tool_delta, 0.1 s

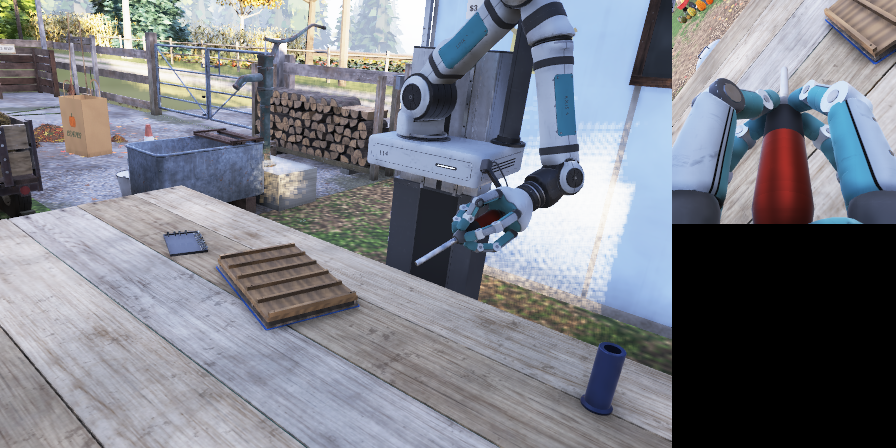R 270 329 878, -83 39 -39, 35 92 17, 21, tips 0 -19 146, 18 -6 146, 11 15 145, -11 14 145, -18 -6 146. Base. Camera 1293, 2 34 94, 100 -5 0

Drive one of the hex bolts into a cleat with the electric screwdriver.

R501499500500500500485t500524484i468508476m483478481r517472476l532509476 B500481500
